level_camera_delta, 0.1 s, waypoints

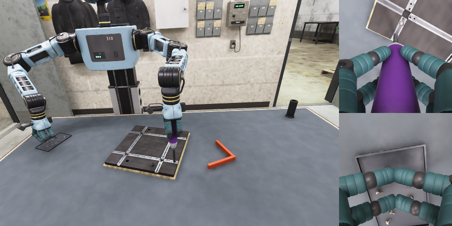R -663 521 744, -6 99 -10, -86 0 50, 0, tips 19 -6 108, 19 5 107, -19 5 108, -19 -5 108. L -6 383 568, 0 100 1, -17 -1 99, 10, tips 19 13 129, 19 -13 129, -19 -10 129, -19 12 129. Base. Camera 548, -2 46 89, 100 5 0

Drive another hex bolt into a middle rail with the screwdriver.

R500500500500501500501t500505496i500492493m500490492r500510492 L501475499500500500490t499488495i501519491m501517492r500483492 B500499500
